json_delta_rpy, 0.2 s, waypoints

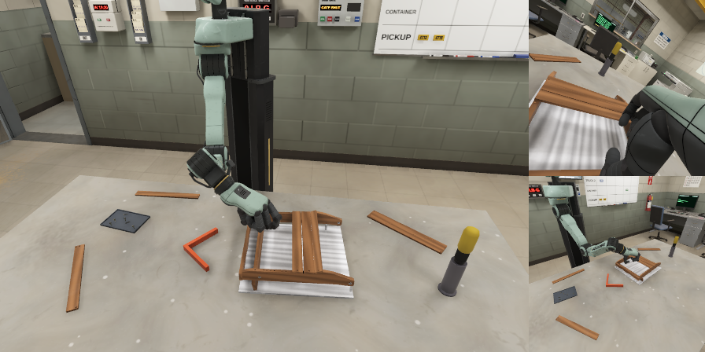R 454 578 123, -11 21 -97, -17 96 23, 26, tips 22 25 128, 22 88 130, 8 52 90, -14 49 80. Base. Camera 1011 1070 768, -64 -55 -53, -65 76 -1

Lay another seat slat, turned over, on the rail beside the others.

{"arm": {"position": {"x": 71.7, "y": -63.9, "z": -2.2}, "rotation": {"roll": -2.2, "pitch": 2.9, "yaw": -22.0}, "thumb": {"thumb_x": 0.0, "thumb_y": 0.1, "thumb_z": 0.0}, "index": {"index_x": -0.2, "index_y": 0.2, "index_z": -0.7}, "middle": {"middle_x": 0.0, "middle_y": 0.4, "middle_z": -0.5}, "ring": {"ring_x": 0.0, "ring_y": -0.3, "ring_z": -0.2}}}
